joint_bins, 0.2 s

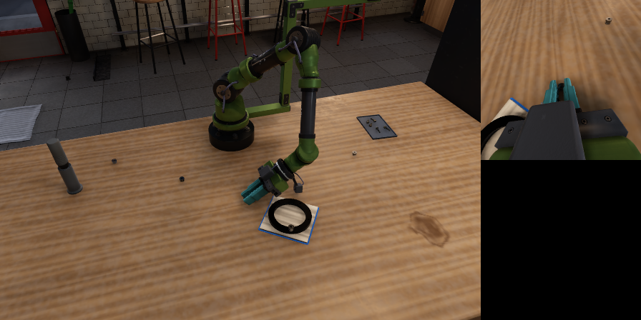R joints -50 47 -31 119 -51 58 128, 330 -33 18, 1 -81 -59, -100 -2 0, 15. Camera 1023 -227 782, -74 19 -65, 26 96 -2

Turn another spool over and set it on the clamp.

128 126 128 128 127 129 127 25
